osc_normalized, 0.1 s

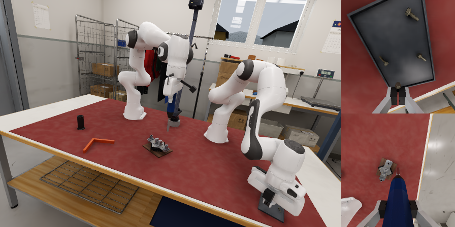R 508 96 363, 0 0 -100, 100 0 0, 34. L 613 604 38, 0 0 -100, 59 81 0, 3. Camera 1262 304 576, -90 -25 -35, -31 94 13

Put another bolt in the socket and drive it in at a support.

[0.000, 0.000, 0.000, 0.000, 0.000, 0.000, 0.40, 0.002, -0.001, 0.030, 0.000, 0.000, 0.000, 1.00]
